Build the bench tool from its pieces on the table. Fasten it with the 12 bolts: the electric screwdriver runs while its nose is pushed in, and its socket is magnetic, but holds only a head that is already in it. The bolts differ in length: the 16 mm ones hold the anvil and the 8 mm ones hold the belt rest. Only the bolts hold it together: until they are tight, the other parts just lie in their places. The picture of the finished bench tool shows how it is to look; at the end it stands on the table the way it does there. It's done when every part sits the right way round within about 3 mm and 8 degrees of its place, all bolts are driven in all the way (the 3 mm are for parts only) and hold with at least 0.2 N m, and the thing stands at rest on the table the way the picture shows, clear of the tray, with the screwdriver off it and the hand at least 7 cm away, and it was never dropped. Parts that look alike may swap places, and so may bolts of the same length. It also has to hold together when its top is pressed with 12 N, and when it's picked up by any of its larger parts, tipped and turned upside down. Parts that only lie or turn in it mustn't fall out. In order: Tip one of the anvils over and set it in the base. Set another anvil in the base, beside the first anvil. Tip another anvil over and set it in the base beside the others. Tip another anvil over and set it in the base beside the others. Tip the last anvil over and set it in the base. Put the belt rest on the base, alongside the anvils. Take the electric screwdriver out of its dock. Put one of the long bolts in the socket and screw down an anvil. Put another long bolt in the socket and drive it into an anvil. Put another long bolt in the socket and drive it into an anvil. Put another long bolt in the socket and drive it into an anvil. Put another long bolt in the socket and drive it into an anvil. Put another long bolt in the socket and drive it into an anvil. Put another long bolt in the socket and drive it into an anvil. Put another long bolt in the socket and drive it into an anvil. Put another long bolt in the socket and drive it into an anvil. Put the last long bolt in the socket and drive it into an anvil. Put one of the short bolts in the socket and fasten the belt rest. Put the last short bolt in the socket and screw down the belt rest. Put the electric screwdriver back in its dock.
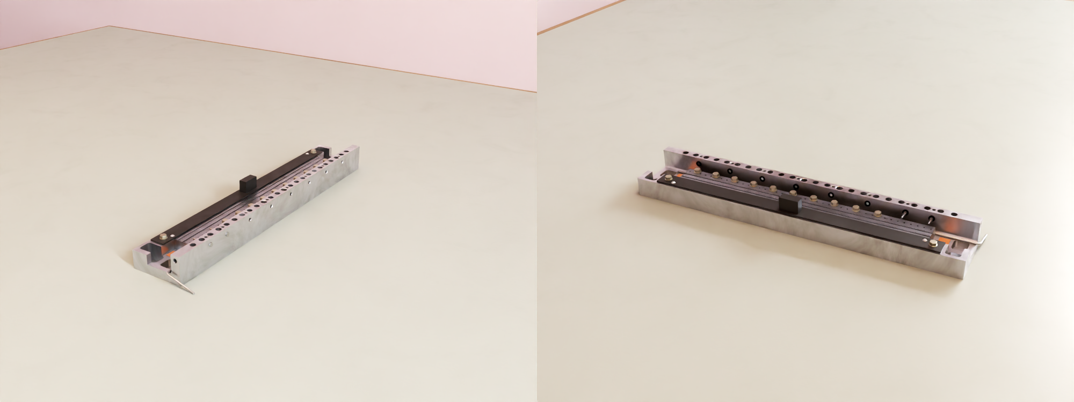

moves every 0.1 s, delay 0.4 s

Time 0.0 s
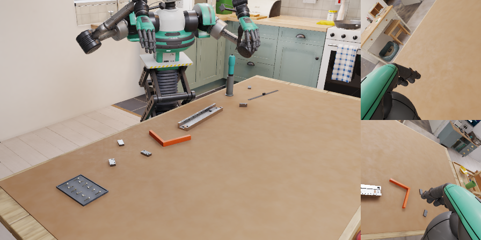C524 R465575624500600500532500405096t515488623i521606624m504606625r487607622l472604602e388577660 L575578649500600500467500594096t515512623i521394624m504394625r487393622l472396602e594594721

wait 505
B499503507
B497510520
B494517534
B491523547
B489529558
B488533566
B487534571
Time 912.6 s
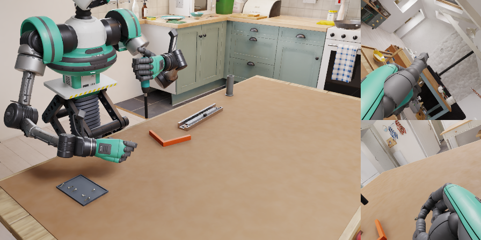C524 R458634509550533580586491450000t518540607i519552608m506545563r490543556l478542551e351624539 L454567526402496482482503598000t565405579i522453582m505455582r489461579l471449578e481610632

R510497517511500494500
R508496517511499494500
R509496517511499494500
R510496518511500495500
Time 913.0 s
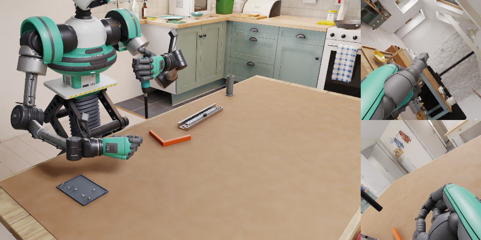C524 R463631517552513584585493448000t518540606i519552608m506545563r490543556l478542551e354627544 L454567526402496482482503598000t565405579i522453582m505455582r489461579l471449578e481610632

R511496517511500495500
R510496516511500495500
R507492512508500496500
R503487507505500498500t501515490
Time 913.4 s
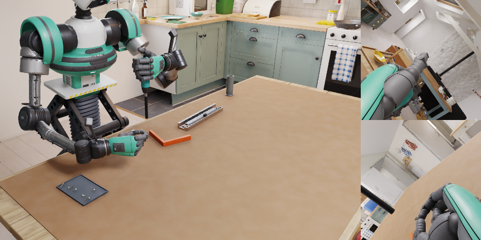C524 R466629524552497585585494448000t518540606i519552608m506545563r490543556l478542551e358630551 L454567526402496482482503598000t565405579i522453582m505455582r489461579l471449578e481610632

R501488503502500499500
hold
R500498500
R500499500
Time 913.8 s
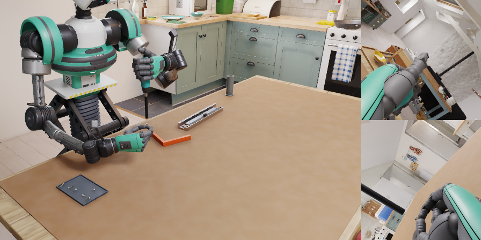C524 R470625529551483584585496447000t518540606i519552608m506545563r490543556l478542551e361632555 L454567526402496482482503598000t565405579i522453582m505455582r489461579l471449578e481610632

hold
hold
hold
hold
hold
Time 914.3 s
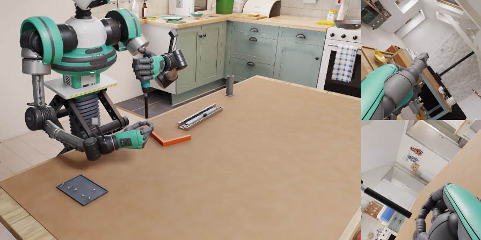C524 R470624529551483584585496448000t518540606i519552608m506545563r490543556l478542551e360632555 L454567526402496482482503598000t565405579i522453582m505455582r489461579l471449578e481610632

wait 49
L500499500
L500499498500496499500
R499498500 L501500497500491499500
L502500495500486500500
L502499494500483500500e505502516
L501499494500483499500
L501498495500484499500
L500499496500487500500
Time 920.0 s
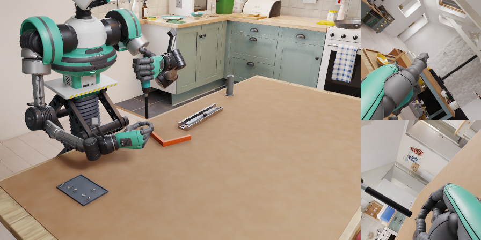C524 R470624529551483584585496447000t518540606i519552608m506545563r490543556l478542551e360632555 L455567524405496470470503595000t565405579i522453582m505455582r489461579l471449578e481612635

L499499498500491500500
hold
L500499500
hold
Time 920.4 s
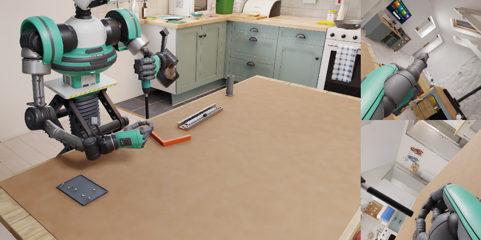C524 R470624529551483584585496448000t518540606i519552608m506545563r490543556l478542551e360632555 L455567520414495449449503586000t565404579i522453582m505455582r489461579l471449578e483612640

hold
hold
hold
hold
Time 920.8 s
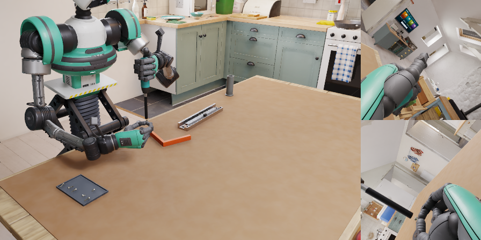C524 R470624529551483584585496448000t518540606i519552608m506545563r490543556l478542551e360632555 L456567520416495446446503584000t565404579i522453582m505455582r489461579l471449578e483612641

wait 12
Ri504483486
hold
hold
hold
hold
hold
hold
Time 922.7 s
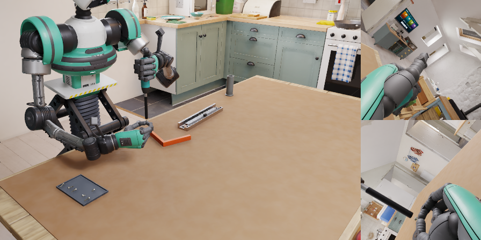C524 R470624529551483584585496448000t518540607i519552608m506545563r490543556l478542551e360632555 L456567520416495446446503584000t565404579i522453582m505455582r489461579l471449578e483612641

hold
hold
hold
hold
Rt501515491
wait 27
R500497499
R500495498500499500500
R499494498
R499496499
R500497500
R501498501
R500498502
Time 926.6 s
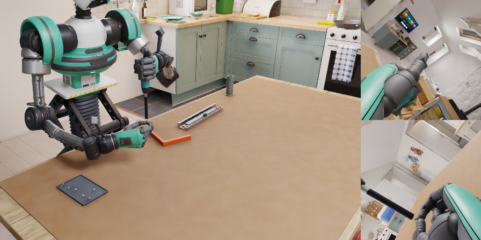C524 R469622528550483585585496448000t518540607i519552608m506545563r490543556l478542551e360631554 L456567520416495446446503584000t565404579i522453582m505455582r489461579l471449578e483612641

Rt501514491
R499499501
R499499500
R499499499
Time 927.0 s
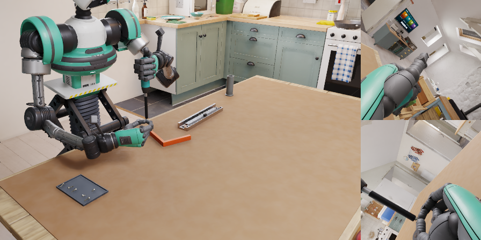C524 R470622528550483585585496448000t518540607i519552608m506545563r490543556l478542551e360631554 L456566520416495446446503584000t565404579i522453582m505455582r489461579l471449578e483612641

R500499498
R500499500
hold
L499499501501500499500
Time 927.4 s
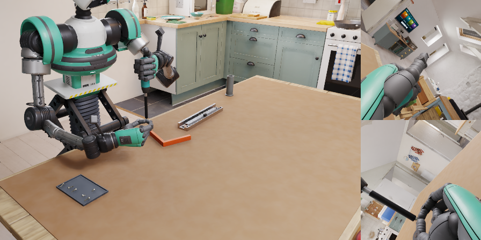C524 R469621528550483585585496448000t517540606i519552608m506545563r490543556l478542551e360631554 L456567520416496446446503584000t565404579i522453582m505455582r489461579l471449578e483612641

hold
L500499500
hold
hold
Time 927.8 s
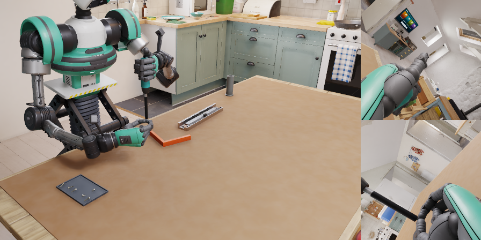C524 R469621528550483585585496448000t517540606i519552608m506545563r490543556l478542551e360631554 L455567520416496446446503584000t565404579i522453582m505455582r489461579l471449578e483612641

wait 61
Ri504483485
hold
hold
hold
hold
hold
hold
hold
hold
hold
hold
hold
hold
hold
hold
hold
hold
hold
hold
hold
hold
hold
hold
Rt501514492
hold
hold
hold
hold
hold
hold
hold
hold
hold
hold
hold
hold
hold
hold
hold
hold
hold
hold
hold
hold
hold
hold
Rt501511494i503486489
Rt500504498i501494496
Rt500499500i500501500
hold
Rt500498500i500502500
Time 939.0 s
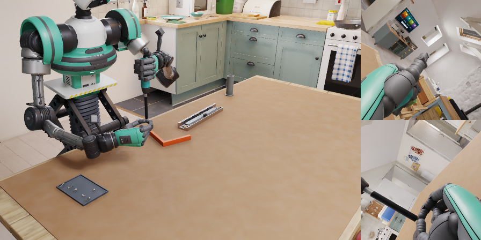C524 R469621528550483585585496448000t517540607i519552608m506545563r490543556l478542551e360631554 L456567520416496446446503584000t565404579i522453582m505455582r489461579l471449578e483612641

Rt500497500i500503500
Rt500496500i499506500m500500501r500500501l500500501
Rt500498500m500499505r500499504l501498503
Rm500500506r501497505l501497504
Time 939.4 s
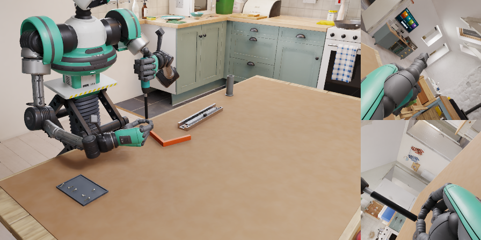C524 R469621528550483585585496448000t517538607i519554608m506545563r490543556l478542551e360631554 L456567520416496446446503584000t565404579i522453582m505455582r489461579l471449578e483612641

Rm500500506r500499506l500499503
Rm500501504r500500503l500500502
Rm500500502r500500502l500500502
Rm500500502r500500502
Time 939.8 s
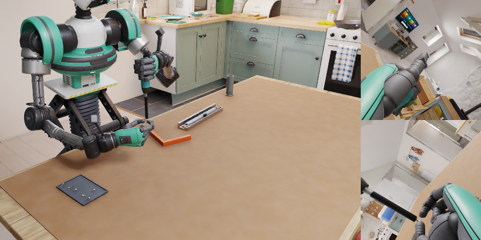C524 R469621528550483585585496448001t517536607i518559608m506544567r490541559l478540554e360631554 L456567520416496446446503584000t565404579i522453582m505455582r489461579l471449578e483612641

R498501497m500500502r500500502l500500502
R496503493m500500502r500500502
R493505488r500500502l500500502
R491507486m500500501l501499502 L500499501
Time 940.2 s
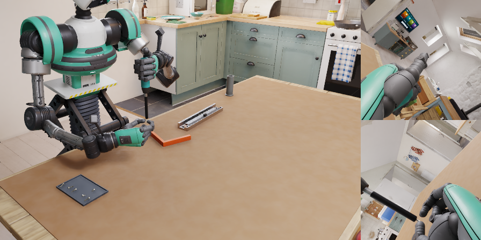C524 R469621528550483585585496448001t517536607i518559608m506545571r490540563l478540557e360631554 L456567520416496446446503584000t565404579i522453582m505455582r489461579l471449578e483612641

R490506486497500502500m500499501 L505501508
R490504486493501504500 L512504518
R489504482489501506500m500499501 L518507530
R486506478487502507500m500500501 L522510538
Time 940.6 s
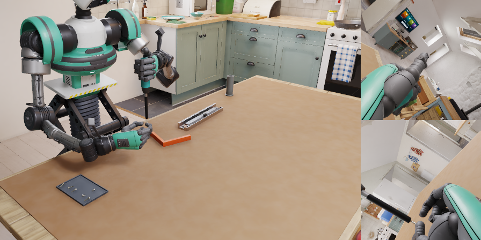C524 R467624524550483585585496448001t517536607i518559608m506544573r490541566l478539559e360631552 L456567520416496446446503584000t565404579i522453582m505455582r489461579l471449578e483612641

R484507476485502508500 L523512542
R484508477485502509500 L523512543
R484508476485502509500 L523511544
R483508475485502509500 L523511544
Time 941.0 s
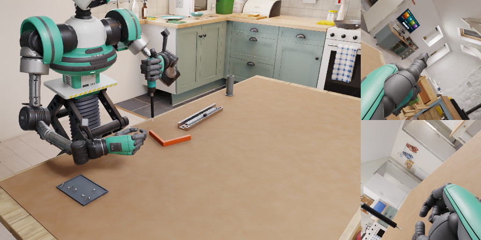C524 R461627514553503585585495447001t517536607i518559608m506543574r490541566l479539560e356628546 L464571534416496445445503584000t565404579i522453582m505455582r489461579l471449578e484614653

R483507475484502509500 L524512541
R484506476484501509500 L526512539
R485505476485501509500 L527512540
R485506476485502509500 L527511542
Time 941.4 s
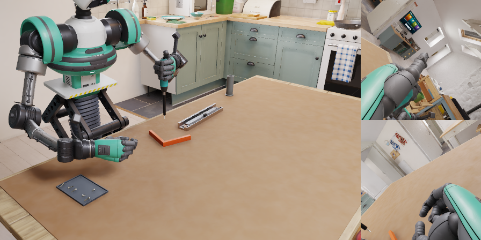C524 R455632505554525581584494446001t517536607i518559608m506543574r490541566l479539560e351624539 L473576550417496445445503583000t565404579i522453582m505455582r489461579l471449578e482615672

R484507476484502509500 L526511542501501500500
R484506476484502509500 L526510542
R484507477485502509500 L526510543
R485508478485502509500 L526511543
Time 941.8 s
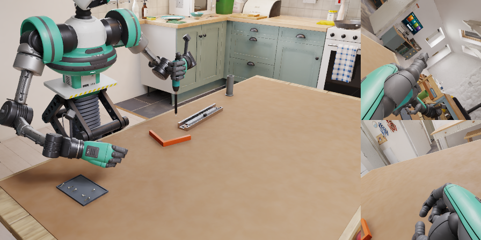C524 R448635493550550571584493446001t517536607i518559608m506543574r490541566l479539560e346619533 L485581568417496445445502583000t565404579i522453582m505455582r489461579l471449578e475615685

R485508478485502509500 L525513543
R486508477484502509500 L523514542
R485509477484501509500 L522514541
R484508478484501509500 L520515537e496496508
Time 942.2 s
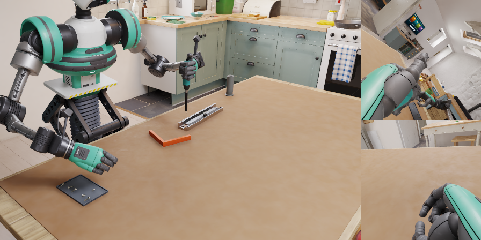C524 R441640482544571555583492445001t517536607i518559608m506543574r490541566l479539560e342615529 L496586586417496445445502583000t565404579i522453582m505455582r489461579l471449578e469615694

R485508478485502509500 L514516525
R486508478485502509500 L507516511r500500496
R485510478485502509500 L502511502
R485512479486502508500 L500504500500501500500
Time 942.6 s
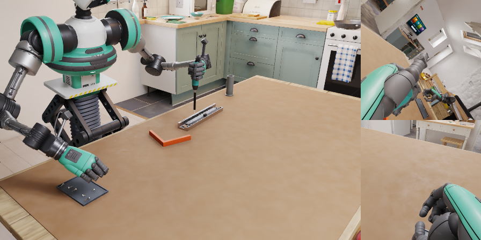C524 R434644472534587535583490446001t517536607i518559608m506543574r490541566l479539560e339611526 L505592603416496445445502584000t565404579i522453582m505455582r489461579l471449578e465614698

R489516484491501505500
R494519491
R498513497
hold
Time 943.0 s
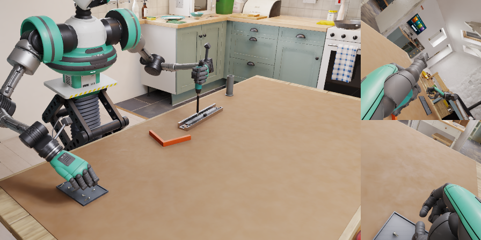C524 R427649461523596515583488446001t517536607i518559608m506543574r490541566l479539560e336608525 L507597606416496446446502584000t565404579i522453582m505455582r489462579l471449578e465615698

hold
hold
hold
R499500500
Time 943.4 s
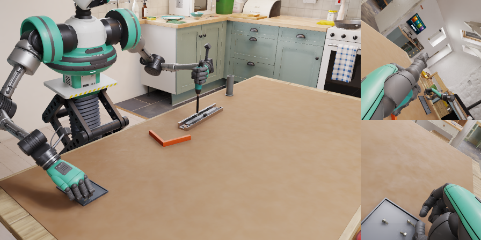C524 R426654459521597512583488446001t517536607i518559608m506543574r490541566l479539560e337609526 L507597606416496446446502584000t565404579i522453582m505455582r489462579l471449578e465615698

hold
hold
hold
hold
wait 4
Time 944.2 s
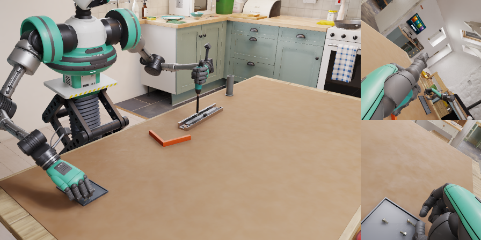C524 R426654459521597512583488446001t517536607i518559608m506543574r490541566l479539560e337609526 L507597606416496446446502584000t565404579i522453582m505455582r489462579l471449578e465615698

hold
hold
hold
hold
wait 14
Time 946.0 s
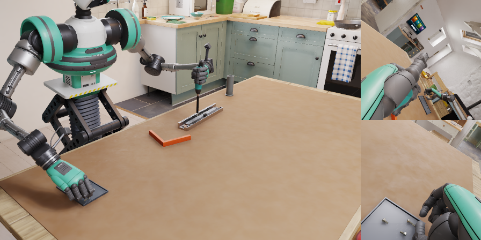C524 R426654459521597512583488446001t517536607i518559608m506543574r490541566l479539560e337609526 L507597606416496446446502584000t565404579i522453582m505455582r489462579l471449578e465615698

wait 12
L499500500
L499501500
L499501499
L500502500
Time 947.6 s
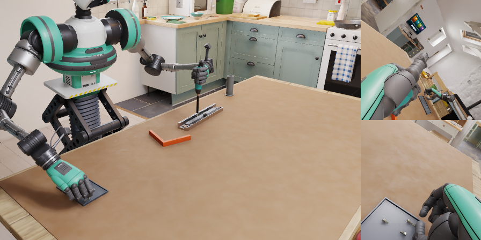C524 R426654459521597512583488446001t517536607i518559608m506543574r490541566l479539560e337609526 L507597606416496446446502584000t565404579i522453582m505455582r489462579l471449578e465615698

L500502500
L500502500
L499502499
L500499500
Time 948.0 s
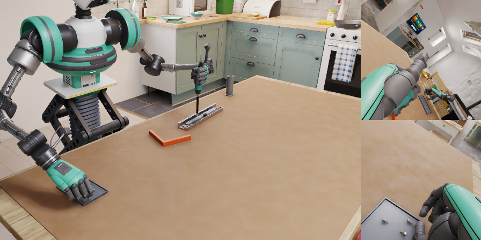C524 R426654459521597512583488446001t517536607i518559608m506543574r490541566l479539560e337609526 L507598606416495446446502584000t565404579i522453582m505455582r489462579l471449578e465615698

hold
hold
hold
L499499500
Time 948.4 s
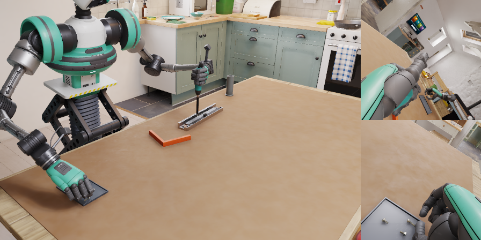C524 R425654459521597512583488446001t517536607i518559608m506543574r490541566l479539560e337609526 L507599606416496446446502584000t565404579i522453582m505455582r489462579l471449578e465615698

hold
hold
hold
hold
